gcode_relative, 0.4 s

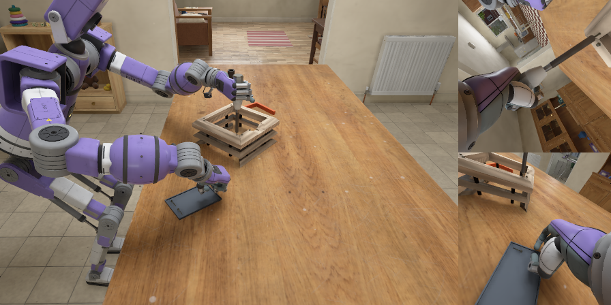R 567 -320 26, -18 19 -97, 85 52 -5, 3, tips 17 34 106, 18 60 108, 6 43 74, -10 40 66. L 717 -120 265, 100 2 -6, -2 100 4, 0, tips 35 -64 103, 20 -37 68, 6 -36 68, -10 -33 63. Base. Camera 606 -1022 638, 2 83 -56, 100 -2 1

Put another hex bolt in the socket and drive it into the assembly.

T1 G91 G1 X0.0 Y0.0 Z0.0 A0.0 B0.0 C0.0 S3.3
T2 G91 G1 X1.4 Y0.5 Z-5.3
